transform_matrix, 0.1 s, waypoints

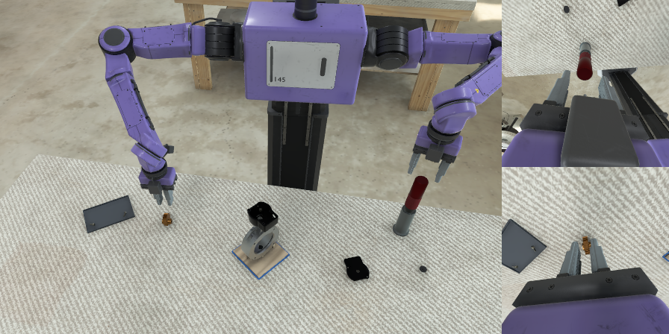R 401 -382 79, -1 2 -100, -2 100 2, 22. L 384 333 257, 0 -1 -100, -34 -94 1, 56. Camera 1136 -5 1008, -69 -10 -72, -12 99 -3
right matrix: -1.000 -0.017 -0.012 0.401 -0.017 1.000 0.020 -0.382 0.012 0.020 -1.000 0.079; gripper: 0.022
left matrix: 0.940 -0.340 -0.005 0.384 -0.340 -0.940 -0.010 0.333 -0.001 0.011 -1.000 0.257; gripper: 0.056

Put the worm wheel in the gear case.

right matrix: -0.999 -0.034 -0.007 0.402 -0.034 0.999 0.001 -0.385 0.007 0.001 -1.000 0.076
left matrix: 0.943 -0.334 -0.004 0.384 -0.334 -0.943 -0.004 0.333 -0.002 0.005 -1.000 0.257
